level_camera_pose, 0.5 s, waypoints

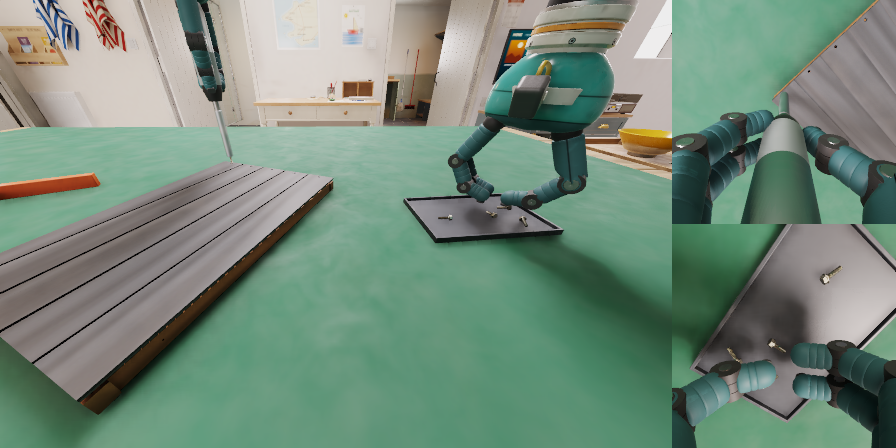R 195 128 249, -3 100 2, -73 -4 68, 10, tips 0 -14 129, 12 13 131, -12 13 131. L -190 1 402, 0 100 1, 35 1 -93, 19, tips 0 20 145, 12 -15 147, -12 -16 146. Base. Camera 146, 0 54 84, 100 0 0
R549532312497600502427496568010t500500500i500500500m500500500 L453500350500600501535501407019t500500500i500500500m500500500 B500500500

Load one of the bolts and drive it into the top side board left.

L453502350500600501535501407004t500473488i500520491m500526486
